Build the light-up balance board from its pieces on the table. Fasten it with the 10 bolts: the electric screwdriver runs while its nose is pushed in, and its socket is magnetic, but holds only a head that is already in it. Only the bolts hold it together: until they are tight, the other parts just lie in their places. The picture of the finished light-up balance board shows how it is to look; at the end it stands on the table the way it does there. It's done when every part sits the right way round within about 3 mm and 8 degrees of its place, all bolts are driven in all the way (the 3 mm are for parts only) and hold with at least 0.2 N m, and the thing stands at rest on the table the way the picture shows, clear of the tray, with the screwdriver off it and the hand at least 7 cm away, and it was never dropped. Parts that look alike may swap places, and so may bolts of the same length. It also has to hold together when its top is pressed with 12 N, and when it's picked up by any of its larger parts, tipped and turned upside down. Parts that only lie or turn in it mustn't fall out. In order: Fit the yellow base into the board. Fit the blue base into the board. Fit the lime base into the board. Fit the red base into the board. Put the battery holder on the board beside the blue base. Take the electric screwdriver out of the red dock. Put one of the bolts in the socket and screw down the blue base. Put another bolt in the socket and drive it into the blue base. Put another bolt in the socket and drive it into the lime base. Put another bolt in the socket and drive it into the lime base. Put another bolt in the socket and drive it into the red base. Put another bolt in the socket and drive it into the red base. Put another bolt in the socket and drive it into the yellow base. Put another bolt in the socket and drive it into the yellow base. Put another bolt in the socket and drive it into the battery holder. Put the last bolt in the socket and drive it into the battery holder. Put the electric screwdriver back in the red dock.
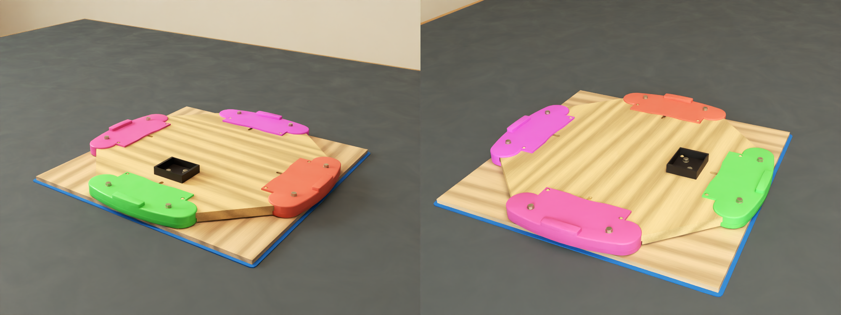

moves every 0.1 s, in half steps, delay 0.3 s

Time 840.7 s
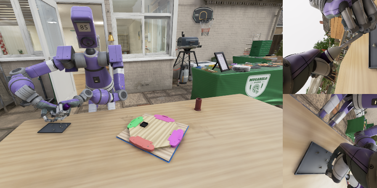C521 R366602415539571442553533578000t519538606i520551608m506544566r490542559e288543474 L394587394513556418568555548000t535437602i520464570m506465569r491468563e455595496

R503498499486514503500 L504502508517486494500
R503498499496502500500 L499502504505496498500e502494490
R500498500512488496500 L494496498489510502500m500490488e529496496
R498496499522478491500t498503499 L489494494478520507500
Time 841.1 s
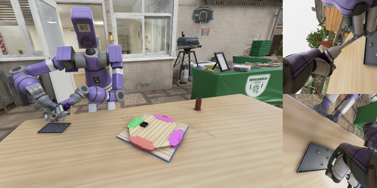C521 R366602415525562426562549562000t519538606i520551608m506544566r490542559e286541478 L396589396527567431562542566000t535437602i520464570m506465569r491468563e450594493

R499498497529474490500 L488492491471526510500
R501498498530472488500 L488492491469526510500r498489490
R501498498530472488500 L490490492469526510500
R499498497530472488500 L489488494471526510500m499490488
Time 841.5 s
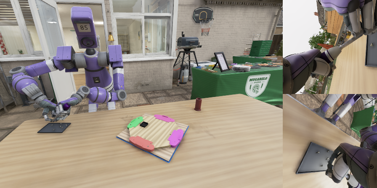C521 R366602415534568435557540571000t519538606i520551608m506544566r490542559e286541477 L395588395519561423566550556000t535437602i520464570m506465569r491468563e454594492

R499498497529472490500 L491488495471526510500
R499498497528474489500 L491490495473524509500
R500500500517484494500 L494494498483516506500r499488491
R500500500504496500500 L498498499496504500500
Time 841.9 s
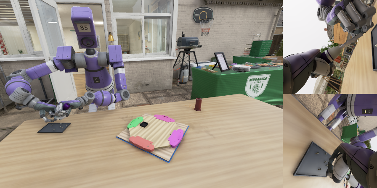C521 R366602416551577461542517589000t517538606i520551608m506544566r490542559e292547469 L392585393498541409570566527000t535437602i520464570m505465569r491468563e460595497

R501500503490510505500 L503500503510492495500
R501500503480520507500e472476528 L507506505522482493500
R501500503473526509500 L511508506529476492500m500490488e507488477
R501498503473524509500 L508508507529476492500
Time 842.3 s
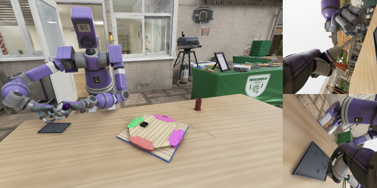C521 R367603416555578470537510592000t517538607i520551608m506544566r490542559e295549466 L391584392492534406570569519000t535437602i520464570m505465569r491468563e459596498

R501498503480518507500 L506506507522482493500
R502496501488512504500 L502504505515488495500
Lm501490488
R502498501497500501500t500503498
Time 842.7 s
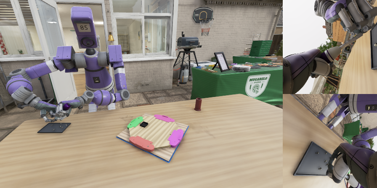C521 R366602415542573446551530581000t518538607i520551608m506544566r490542559e289543473 L394587394509552415569558543000t535437602i520464570m505465569r491468563e460594494

R497502501
R495506502
R490510505
R485512505
